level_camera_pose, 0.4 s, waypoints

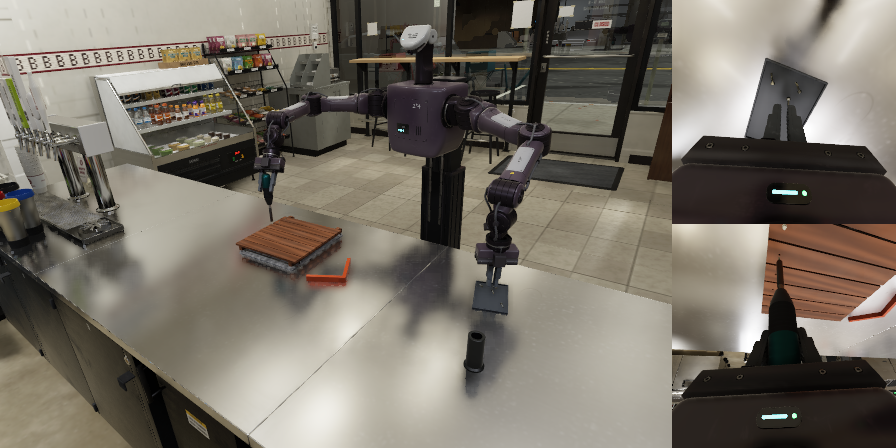R -305 542 1544, -17 82 -55, 95 0 -30, 36. L 425 708 1068, -2 100 1, 100 3 -9, 8. Base. Camera 751, -2 42 91, 100 6 0
R424636636483582445595500470036 L606677517498600501600503491008 B500500500

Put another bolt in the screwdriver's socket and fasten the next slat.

R424635636484582446596500471026 L608677516500600500600500499009
